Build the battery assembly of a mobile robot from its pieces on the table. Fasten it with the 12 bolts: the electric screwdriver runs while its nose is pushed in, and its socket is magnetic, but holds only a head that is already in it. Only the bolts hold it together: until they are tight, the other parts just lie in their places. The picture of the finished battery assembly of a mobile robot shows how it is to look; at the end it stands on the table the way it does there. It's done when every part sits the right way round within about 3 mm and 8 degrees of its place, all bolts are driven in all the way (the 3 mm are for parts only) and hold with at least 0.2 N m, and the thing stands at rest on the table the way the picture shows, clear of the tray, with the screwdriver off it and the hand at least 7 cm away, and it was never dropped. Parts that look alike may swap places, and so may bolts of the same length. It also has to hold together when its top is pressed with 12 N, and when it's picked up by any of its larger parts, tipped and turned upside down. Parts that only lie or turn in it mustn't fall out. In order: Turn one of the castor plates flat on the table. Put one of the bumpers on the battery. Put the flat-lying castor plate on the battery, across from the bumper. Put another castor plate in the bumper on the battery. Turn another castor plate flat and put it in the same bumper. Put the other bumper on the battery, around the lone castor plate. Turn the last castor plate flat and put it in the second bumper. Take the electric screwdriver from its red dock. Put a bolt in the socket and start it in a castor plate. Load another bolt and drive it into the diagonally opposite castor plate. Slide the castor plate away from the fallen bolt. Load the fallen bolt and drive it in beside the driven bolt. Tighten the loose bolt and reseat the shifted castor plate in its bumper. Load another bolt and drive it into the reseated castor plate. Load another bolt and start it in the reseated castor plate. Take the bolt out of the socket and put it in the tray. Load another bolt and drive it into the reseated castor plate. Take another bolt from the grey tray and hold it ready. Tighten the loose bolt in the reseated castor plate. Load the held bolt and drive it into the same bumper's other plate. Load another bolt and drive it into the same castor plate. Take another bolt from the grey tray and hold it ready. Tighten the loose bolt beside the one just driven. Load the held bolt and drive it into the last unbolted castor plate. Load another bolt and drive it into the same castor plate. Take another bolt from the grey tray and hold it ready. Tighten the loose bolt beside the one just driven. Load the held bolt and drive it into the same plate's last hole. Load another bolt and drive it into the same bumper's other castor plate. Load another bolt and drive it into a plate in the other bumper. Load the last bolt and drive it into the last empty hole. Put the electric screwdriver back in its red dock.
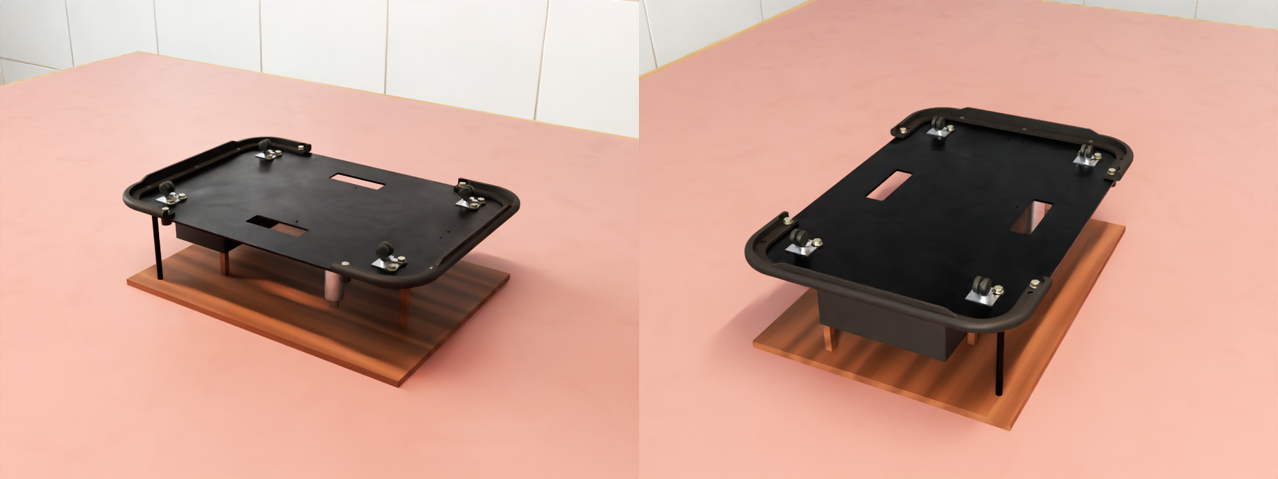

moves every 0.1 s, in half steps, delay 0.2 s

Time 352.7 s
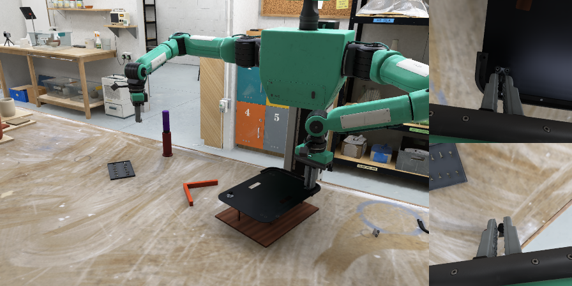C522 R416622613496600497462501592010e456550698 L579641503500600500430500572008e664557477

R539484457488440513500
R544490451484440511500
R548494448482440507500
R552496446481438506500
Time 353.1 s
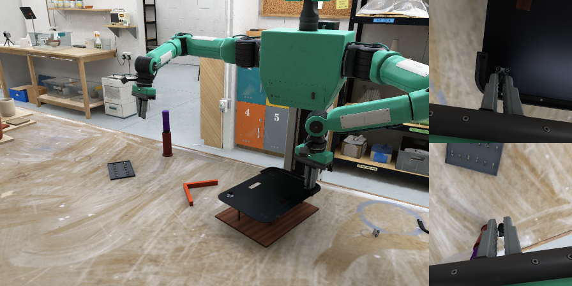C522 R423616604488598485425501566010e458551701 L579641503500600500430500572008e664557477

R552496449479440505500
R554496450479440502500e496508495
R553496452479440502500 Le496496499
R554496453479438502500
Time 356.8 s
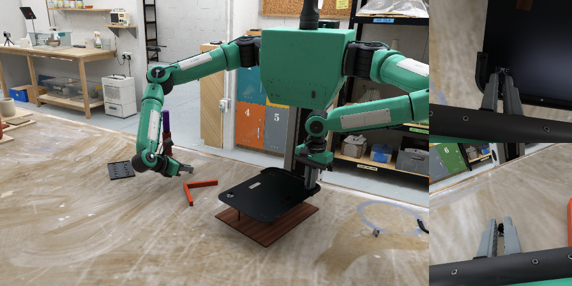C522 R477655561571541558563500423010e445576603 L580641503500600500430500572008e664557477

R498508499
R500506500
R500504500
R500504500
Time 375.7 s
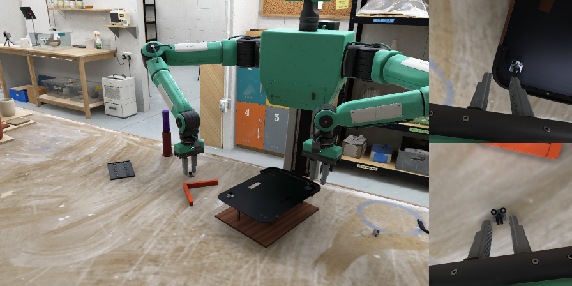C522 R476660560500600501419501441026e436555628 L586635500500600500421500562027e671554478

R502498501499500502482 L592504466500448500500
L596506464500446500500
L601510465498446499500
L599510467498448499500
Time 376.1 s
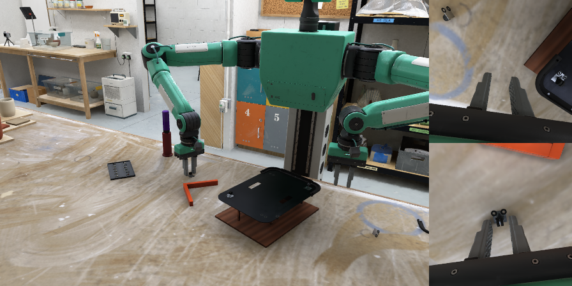C522 R476660560500600500419500441014e436556628 L605635493500600500405500530027e691553487

L599510467501446498500e577496564
L599510467501446498500
L598508465498446499500
L598508465498446499500
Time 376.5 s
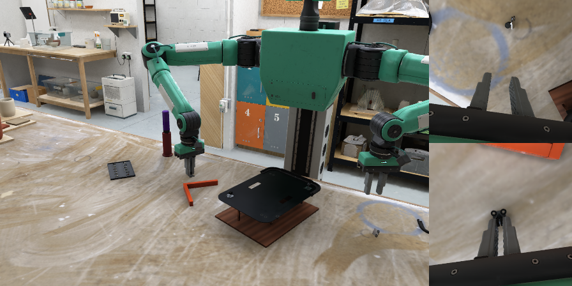C522 R476660560500600500419500441008e436555627 L627637485500600500401500490027e711554501

L599506464500446500500
L596506461500448500500e542502558
L596506461498446499500
L595504469498446499500
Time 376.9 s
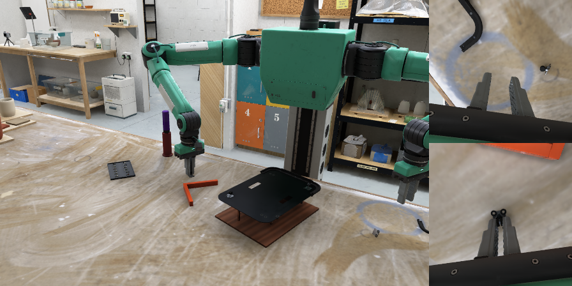C522 R476660560500600500419500441008e436555627 L648639477500600500413500451027e724553516

L597502473500446500500e529500551
Re500498497 L597506470500448500500
L592508466498452499500e515504531
L580510469498458499500
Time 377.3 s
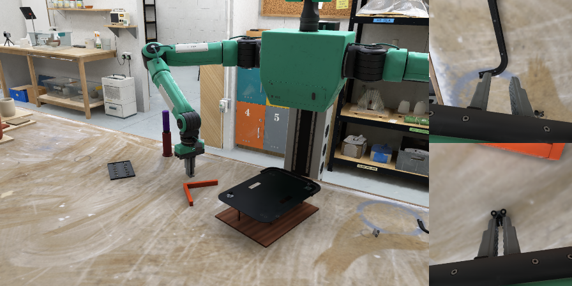C522 R476660560500600500419500441008e436556628 L669641470500600500439500421027e732553528

L563512475500466500500
L544510481500476500500
L530510487498484499500
L514508495498492499500
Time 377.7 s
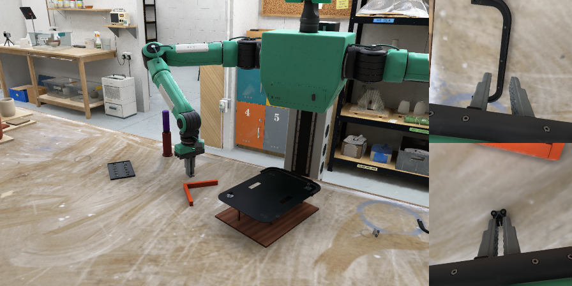C522 R476660560500600500419500441008e436556628 L685644464500600500465500406027e735553534

L506504499500496500500
hold
hold
hold
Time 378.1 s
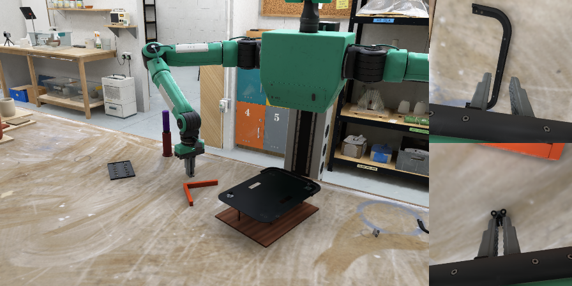C522 R476660560500600500419500441008e436556628 L688645462500600500471500404027e735553533

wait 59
L500500503
R500494503 L500504503
R500488503 L499512502500500500490
R502478501498502499500 L498522499
R503468500498504499500 L498530499
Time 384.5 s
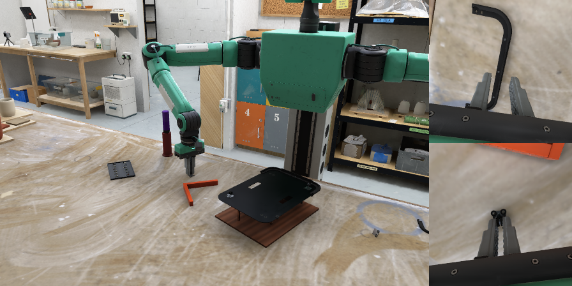C522 R476660560500600500419500441008e436555628 L688646462500600500471500404027e735553533

R510456497500510500500 L497534498498502499500
R518446496500516500500 L497536498
R527434490501522498500 L498536499
R535428486500528500500e503470482 L498530499
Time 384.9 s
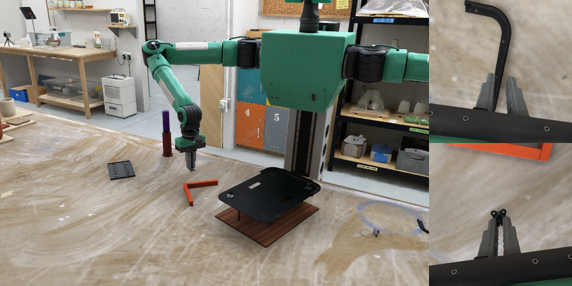C522 R478652559500600500416500445008e435553630 L688654461500600500470500405017e733553530

R549426484500534500500 L500522500e491504486
R560428482500538500500 L499514502
R569440477500540500500 L499506502
R578458475503542500500 L499504502
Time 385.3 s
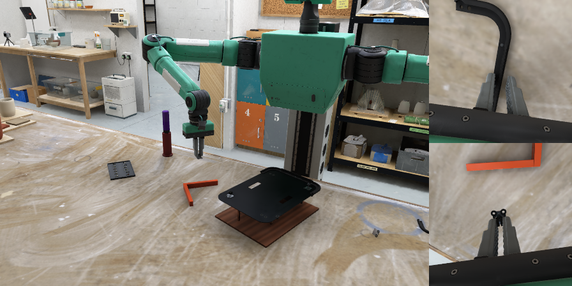C522 R487636556500600499406500466008e436547627 L688660461500600500470500405017e731555526

R581468471501542498500 L499500502
R587478467500544500500 L499498502500500500489
R588488465500544500500
R592492463498542499500
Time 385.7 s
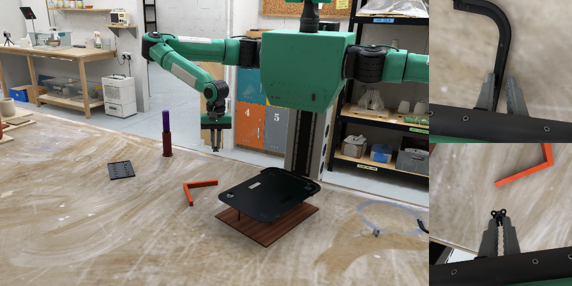C522 R504628550500600500400500497008e439543612 L688661461500600500470500405017e730554525

R592496463498542499500e546502397
R593498465500542500500 Le498502499
R591500461500542500500e559506404
R590504462500542500500
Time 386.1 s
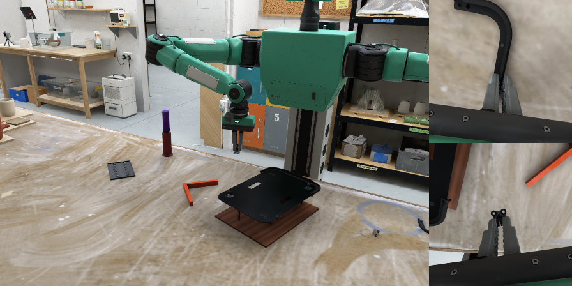C522 R524626541500600500404500529008e447543591 L687661461500600500470500405005e730553524

R589504464498540499500 L500498503
R583518472498538499500
R567524477498532499500
R553528482498526499500e546522455
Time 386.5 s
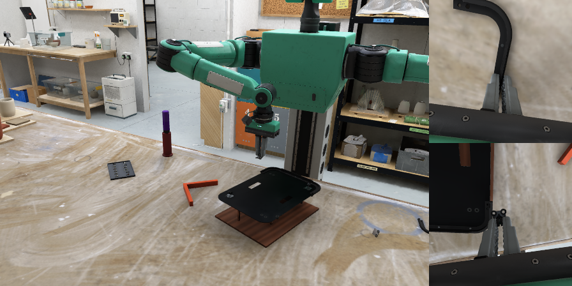C522 R544628533500600501417499556008e460546571 L688661461500600500470500405005e731554525

R537526490498520499500 Le498500496
R526524495498514499500
R511518498
R503508500
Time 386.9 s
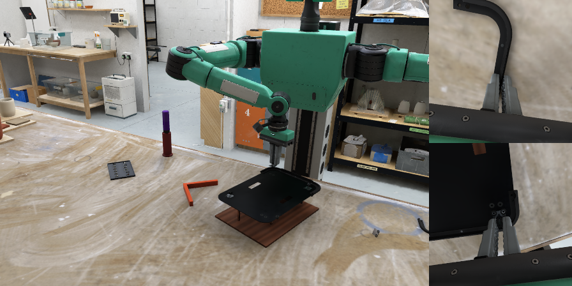C522 R554634529500600500429500571008e470551561 L688661461500600500470500405005e730554525

R499504502500500500500
hold
hold
hold
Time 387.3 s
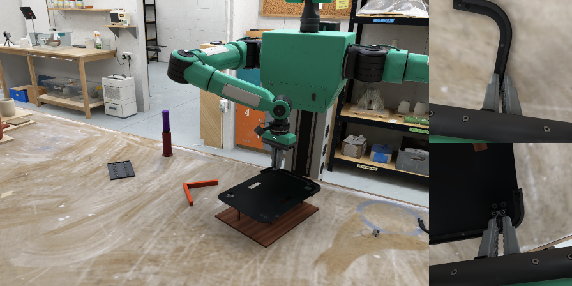C522 R555636529500600500430500572008e472553559 L688661461500600500470500405005e731554525

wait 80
R499502502
R497506500
R494510501
R493512502
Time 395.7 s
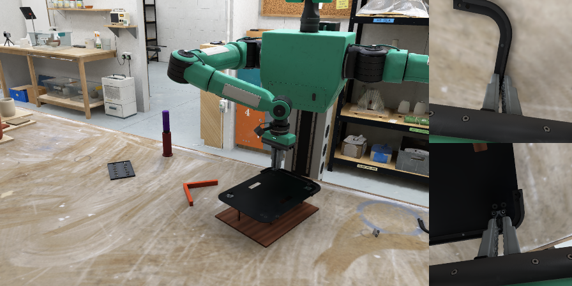C522 R555637528500600500430500572008e472554559 L688661461500600500470500405005e731554525

R495512504
R496510502
R499508502
hold
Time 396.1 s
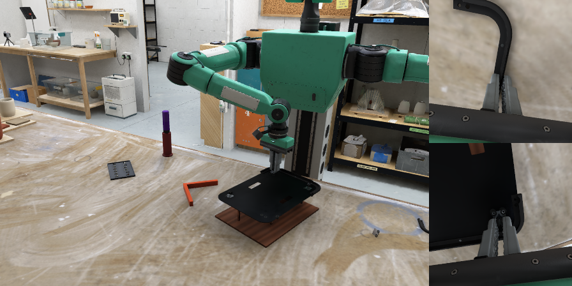C522 R554639528500600500430500572008e471555560 L688661461500600500470500405005e731554525

R500502503
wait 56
R499500502
R499498502
hold
hold
hold
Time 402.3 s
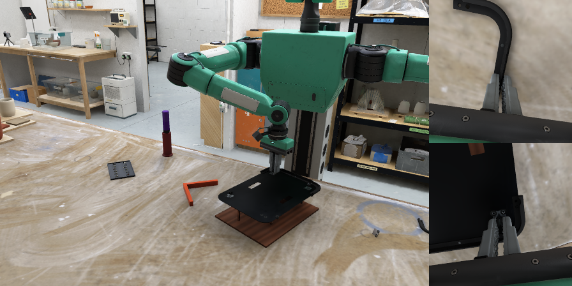C522 R554640528500600500430500572008e471556560 L688661461500600500470500405005e731554525

hold
R500500503
Re502494497
hold
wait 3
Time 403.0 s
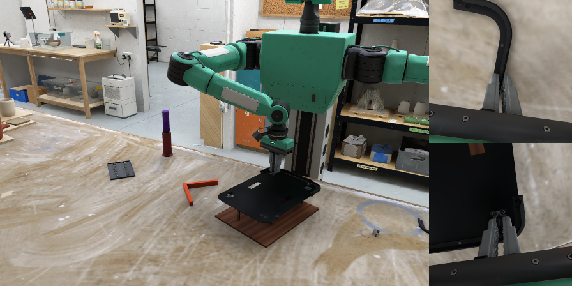C522 R554640528500600500430500572008e472555560 L688661461500600500470500405005e731555526

hold
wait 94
R499500502500498500514
hold
hold
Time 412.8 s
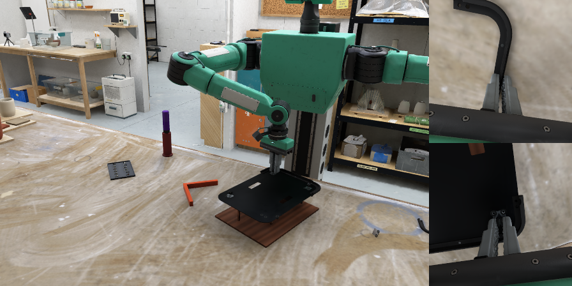C522 R554640528500600500430500572008e472555560 L688661461500600500470500405005e731555526

hold
hold
R500496503 L500494503
R500492503 L498490503
R496484505 L496482502
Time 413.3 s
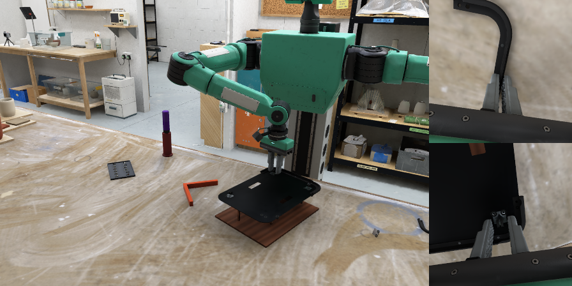C522 R554641528500600500430500571022e472555560 L688661461500600500470500405005e731555526

R491476506 L496472502
R481472509 L489458502
R469470512 L479444502500502500500
R450470518 L468430503500504500500
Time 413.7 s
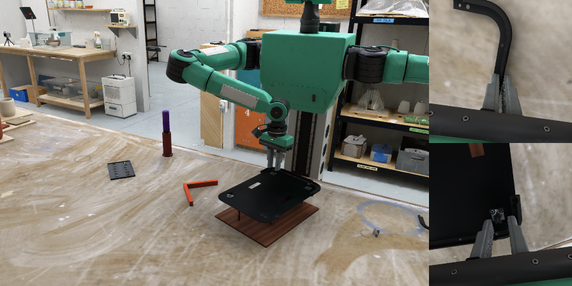C522 R553637529500600500430500571022e471553560 L687657461500600500470500405005e732555527

R433474523 L460420507500506500500
R417480528 L448416509500508500500
R405486534e436480580 L440420508500508500500
R398490537 L428432506500508500500
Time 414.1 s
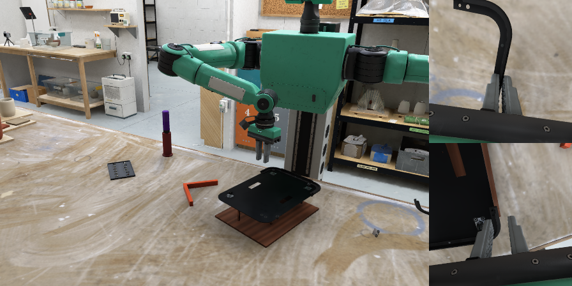C522 R541631532501600500430500571022e462549569 L679641461500600499466499406005e733554530

R397488535 L419446505500510500500
R394486536 L409464505503510500500
R394484539e453484604 L400480503502508501500
R396484540 L396488503500508500500
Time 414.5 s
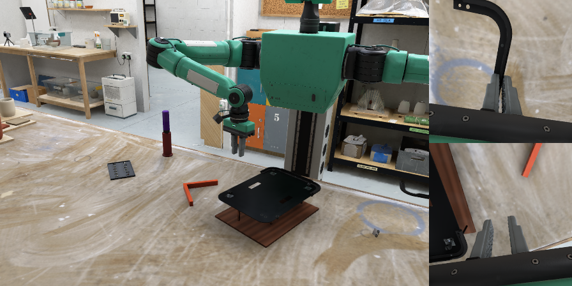C522 R519629540501600500430500571022e448546588 L663628462500600499460499408005e731554526

R397484538 L393490503500510500500
R397486538 L390494504500510500500
R398486537e482496599 L390496504499508502500
R403488537 L389498505499508502500e424500428
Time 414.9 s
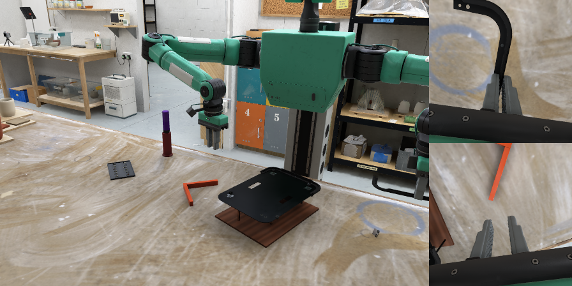C522 R496625547501600500430501571022e439544612 L641626462500600500454500411005e721554511

R411488533 L391500506499510502500
R423492527 L391502506500510500500
R435494521 L393500503500508500500e409504438
R450492513 L389496502499508502500
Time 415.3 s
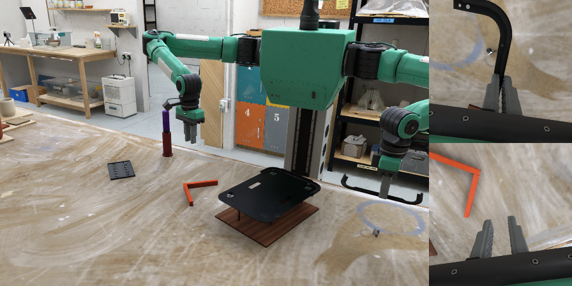C522 R476623554501600500430501571022e435542633 L617626463500600500448500415005e705555496

R470492510e501500516 L388494504499510502500
R486492505 L388496504500510500500
L389502502500510500500
L394502501499508502500
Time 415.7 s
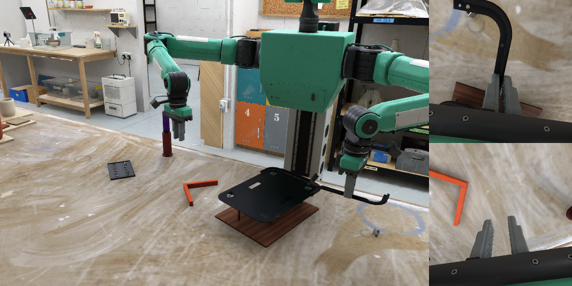C522 R466622557501600500430500571022e435545642 L592626463500600500442500418005e685556483

L396498503499508502500
L395498504499510502500
R502498501 L391498506499510502500
L391498506499508502500
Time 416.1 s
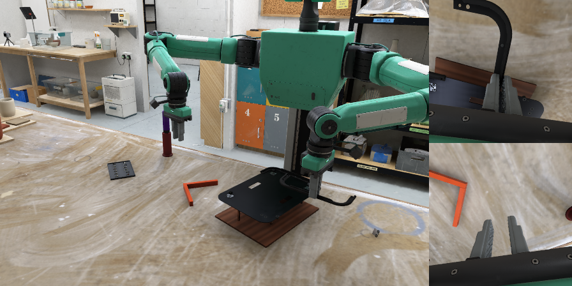C522 R466622557500600500430500571022e435544642 L568626463500600500437500422005e662557476

L394498506500508500500
L405502504500508500500
L423506503499506502500
L443506500499506502500
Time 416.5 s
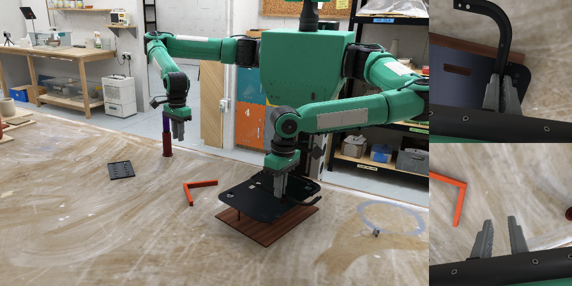C522 R466622557500600500430500571022e435544642 L544627464501600500432501427005e638559475

L460506497
L476506499499502502500
L490506500
L498504499
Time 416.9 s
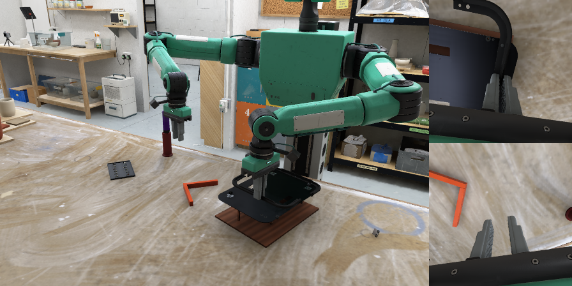C522 R466622557500600500430500571022e435544642 L532629464500600500429500429005e624560477

hold
hold
hold
hold
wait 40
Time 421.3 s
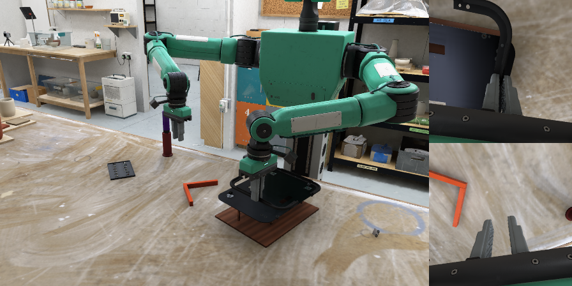C522 R466622557500600500430500571022e435544642 L531630463500600500429500429005e622561477

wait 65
L502500501
L496502502
L490508503499500502500
L483512503
L478518503498502503500
L475524507496502505500
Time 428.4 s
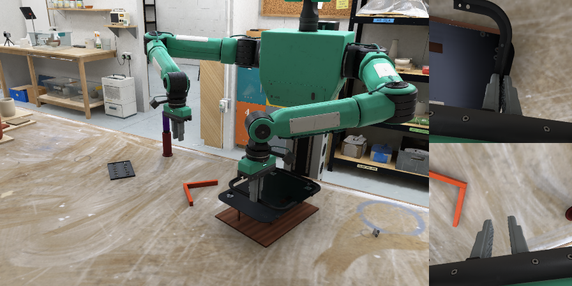C522 R466622557500600500430500571022e435544642 L530631464500600499429499429005e621562477

L477524508496500505500
L477522508498500503500
L482516504496500502500
L486512505
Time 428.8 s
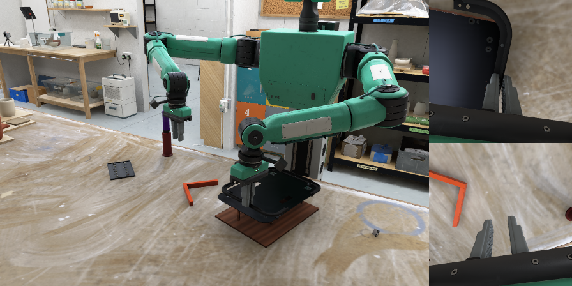C522 R466622557500600500430500571022e435544642 L524636465497600498429496430005e617565479

L494506505
hold
L503498500
hold
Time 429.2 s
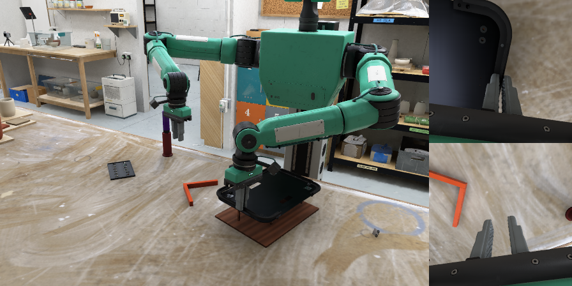C522 R466622557500600500430500571022e435544642 L520639465497600496429495430005e613566480

hold
hold
hold
hold
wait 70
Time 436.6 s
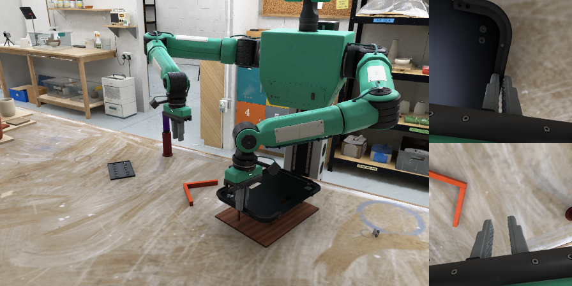C522 R466622557500600500430500571022e435544642 L520639465497600496429495430005e613566480

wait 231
L503502502503500500500
L503506502
L504506501
L503504500
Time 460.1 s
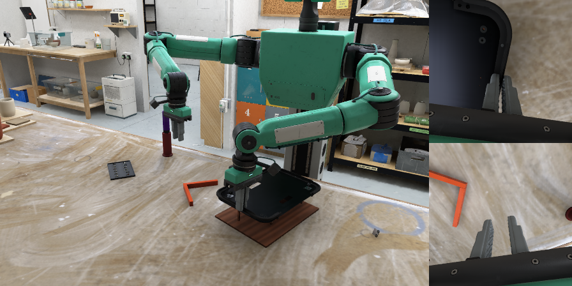C522 R466622557500600500430500571022e435544642 L521639465497600497429496430005e613567480

L503504500
L502502501500500500514
L502502501500500500506
hold
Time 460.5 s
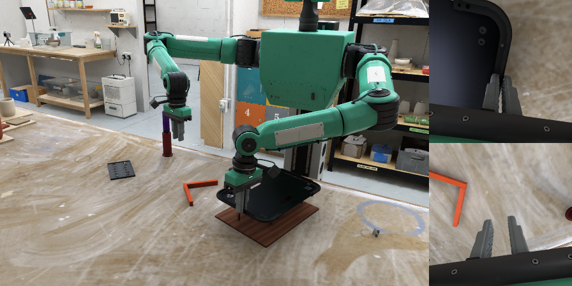C522 R466622557500600500430500571022e435544642 L521641465497600497429496430005e613567480

hold
L503500502
L500500503
L499500502
hold
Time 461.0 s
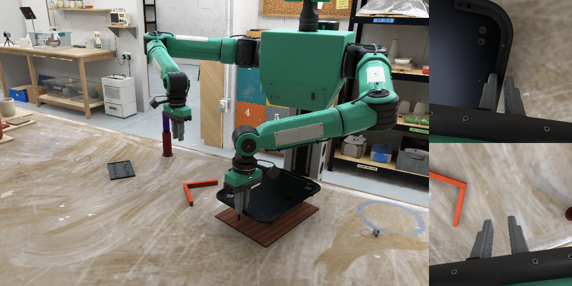C522 R466622557500600500430500571022e435544642 L520641465497600497429496430011e613568480

hold
L504500501
L506500502
L506500502
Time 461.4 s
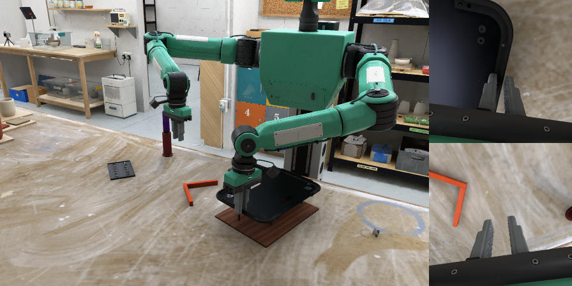C522 R466622557500600500430500571022e435544642 L520641465497600497429496430011e612568481

hold
L504500501
L501500498
hold
L502500497
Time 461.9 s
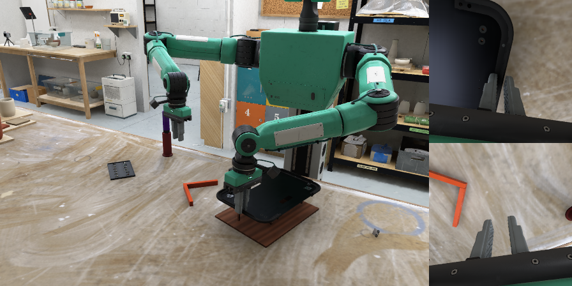C522 R466622557500600500430500571022e435544642 L520641465497600497429496430011e613568480

L503500500
L506500502
L508500503
hold
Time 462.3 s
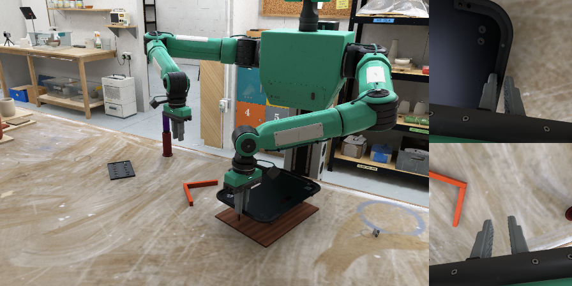C522 R466622557500600500430500571022e435544642 L520641465497600497429496430011e612568481

L504500501
L502500497
hold
L502500497
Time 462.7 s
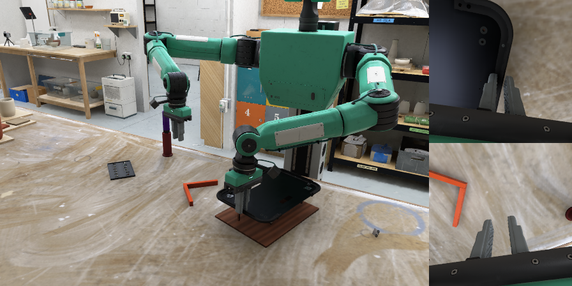C522 R466622557500600500430500571022e435544642 L521641465497600497429496430011e613568480

L503500500
L503500502e494494501
L505500504
hold
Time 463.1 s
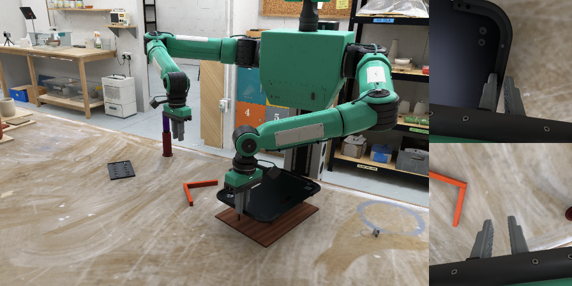C522 R466622557500600500430500571022e435544642 L521641465497600497429496430011e613568480

L502500501
L501500498
L500500497
hold
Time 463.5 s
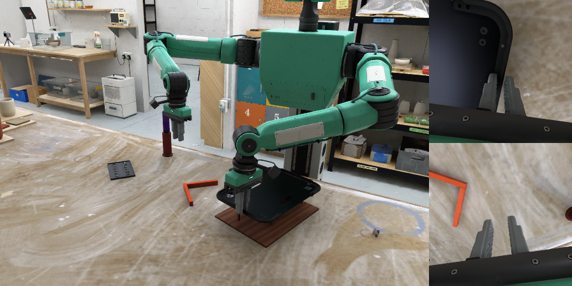C522 R466622557500600500430500571022e435544642 L521641465497600497429496430011e613567480

L502500501
L503500502
L502498504
L502496504
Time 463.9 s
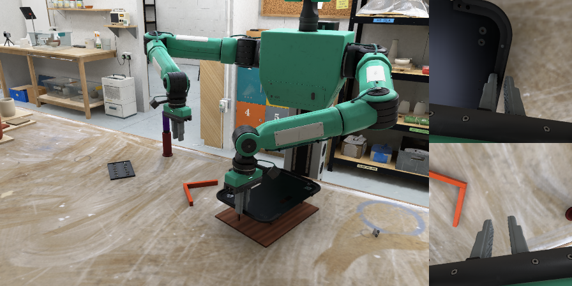C522 R466622557500600500430500571022e435544642 L521641465497600497429496430011e613567480

L502494504
L502494501
hold
hold
